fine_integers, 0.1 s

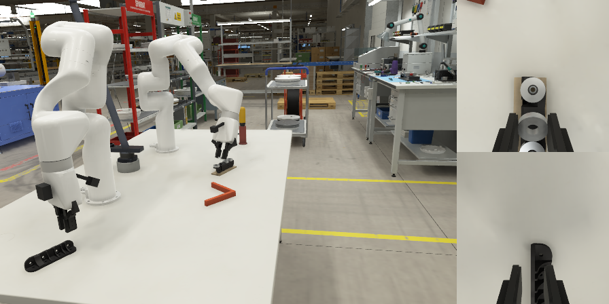R 155 -659 83, 0 0 -100, 91 -42 0, 20. L 432 17 83, -17 -41 -90, -92 38 0, 26. Camera 764 -1432 507, -20 94 -27, 98 19 -4
15452,-65947,8277,-26446,-16934,-50,2010,43235,1734,8268,15257,-22782,3565,2563

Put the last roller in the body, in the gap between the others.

15449,-65941,8279,-26452,-16964,-46,2011,43320,1858,7817,15205,-22811,3553,1489
